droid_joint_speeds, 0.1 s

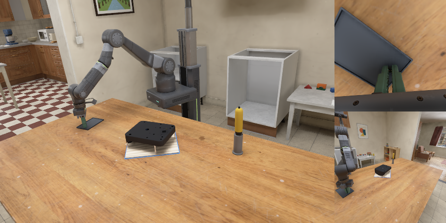R joints -10 64 64 -1 52 -153, 682 43 18, 0 0 -100, 28 96 0, 6. Torso joints 449. Base. Camera 876 1428 630, -45 -80 -40, -85 52 -8

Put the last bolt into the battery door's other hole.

[0.02, -0.04, 0.09, 0.00, -0.06, -0.01, 0.97, 0.000, 0.000, 0.000, 0.00]
